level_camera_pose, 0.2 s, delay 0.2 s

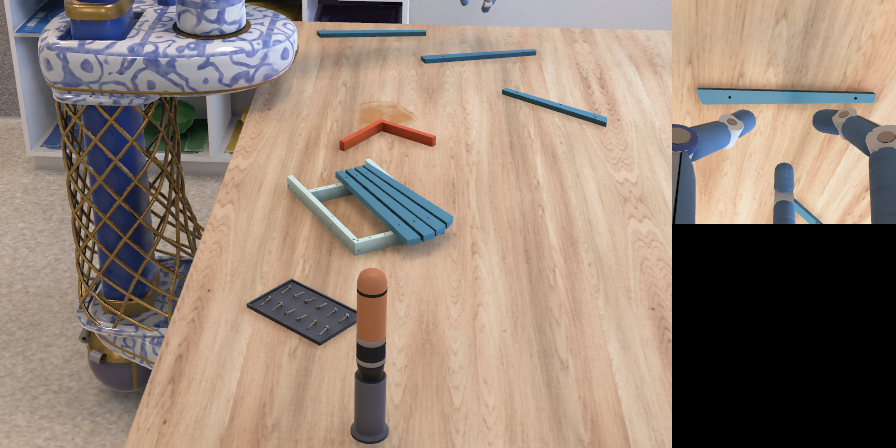R 323 770 2437, 0 100 0, 95 0 -33, 54, tips 0 -35 147, 30 18 147, -31 18 147. Base. Camera 903, 0 48 88, 100 0 0
R581693859500600500595500467054t500500500i500500500m500500500 B500500500

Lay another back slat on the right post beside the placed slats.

R581707859500600499594500465054m499501499
